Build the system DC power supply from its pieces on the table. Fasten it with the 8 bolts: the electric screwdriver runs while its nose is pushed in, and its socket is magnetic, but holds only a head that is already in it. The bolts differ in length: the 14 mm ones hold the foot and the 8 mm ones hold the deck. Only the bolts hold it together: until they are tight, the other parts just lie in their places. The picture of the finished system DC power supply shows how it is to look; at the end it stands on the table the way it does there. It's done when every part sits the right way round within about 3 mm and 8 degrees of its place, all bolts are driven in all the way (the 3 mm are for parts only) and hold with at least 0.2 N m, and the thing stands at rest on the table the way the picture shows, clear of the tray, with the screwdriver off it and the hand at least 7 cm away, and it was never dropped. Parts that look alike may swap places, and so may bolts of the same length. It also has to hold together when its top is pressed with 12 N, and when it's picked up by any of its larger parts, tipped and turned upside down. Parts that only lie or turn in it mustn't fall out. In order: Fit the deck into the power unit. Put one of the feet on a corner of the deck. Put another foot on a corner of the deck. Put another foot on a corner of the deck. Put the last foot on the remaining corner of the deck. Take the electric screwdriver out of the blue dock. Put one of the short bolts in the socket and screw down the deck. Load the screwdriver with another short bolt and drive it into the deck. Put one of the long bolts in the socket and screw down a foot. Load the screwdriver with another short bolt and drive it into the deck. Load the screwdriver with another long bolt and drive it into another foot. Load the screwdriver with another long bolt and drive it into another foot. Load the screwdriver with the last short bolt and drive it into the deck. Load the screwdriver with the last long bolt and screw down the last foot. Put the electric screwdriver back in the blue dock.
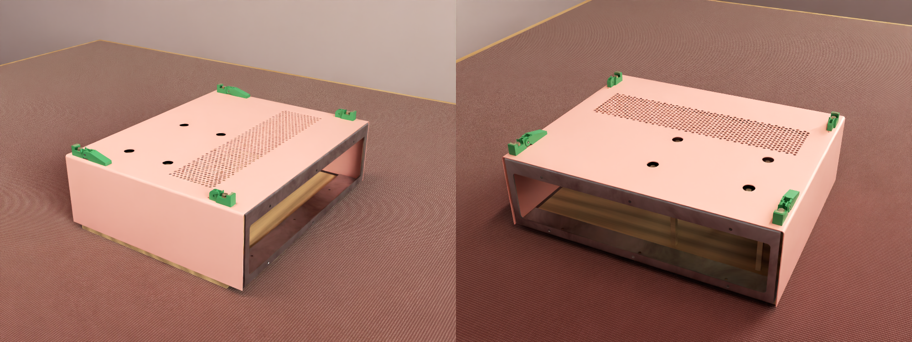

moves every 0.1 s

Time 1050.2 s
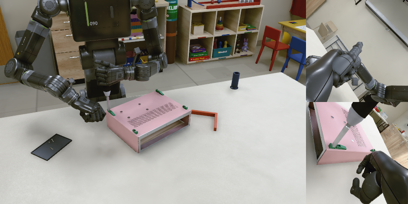C531 R436674490515599496599485495004t517533606i518561607m507543574r490541566l479539560e346634537 L435623517403493522521512597000t566405580i522459577m505466569r489469568l471454576e507650602

hold
hold
hold
hold
hold
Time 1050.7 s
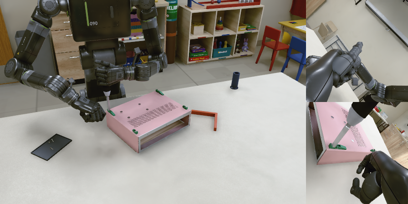C531 R436674490515599496599485495004t517533606i518561607m507543574r490541566l479539560e346634537 L435623517403493522521512597000t566405580i522459577m505466569r489469568l471454576e507650602

hold
hold
hold
hold
hold
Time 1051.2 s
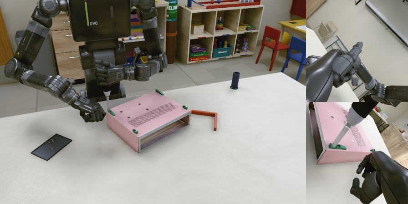C531 R436674490515599496599485495004t517533606i518561607m507543574r490541566l479539560e346634537 L435623517403493522521512597000t566405580i522459577m505466569r489469568l471454576e507650602

hold
hold
hold
hold
hold
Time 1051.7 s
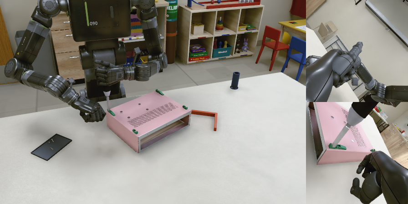C531 R436674490515599496599485495004t517533606i518561607m507543574r490541566l479539560e346634537 L435623517403493522521512597000t566405580i522459577m505466569r489469568l471454576e507650602

hold
hold
hold
hold
hold
